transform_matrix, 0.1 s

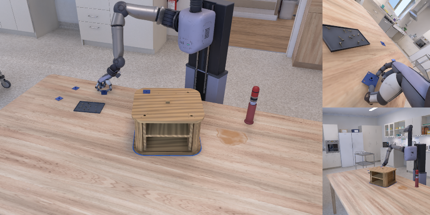R 472 -316 8, 11 12 -99, 73 -68 0, 18, tips 14 18 91, 14 60 91, 5 37 53, -8 36 47. Base. Camera 1344 953 912, -61 -56 -56, -68 73 1
matrix: 0.677 0.729 0.106 0.472 0.719 -0.685 0.117 -0.316 0.158 -0.003 -0.987 0.008; gripper: 0.018; thumb: 0.014 0.018 0.091; index: 0.014 0.060 0.091; middle: 0.005 0.037 0.053; ring: -0.008 0.036 0.047
base: 0.000 0.000 0.000

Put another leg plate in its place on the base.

matrix: 0.683 0.728 -0.061 0.473 0.726 -0.686 -0.056 -0.315 -0.083 -0.006 -0.997 0.014; gripper: 0.003; thumb: 0.014 0.023 0.089; index: 0.015 0.056 0.090
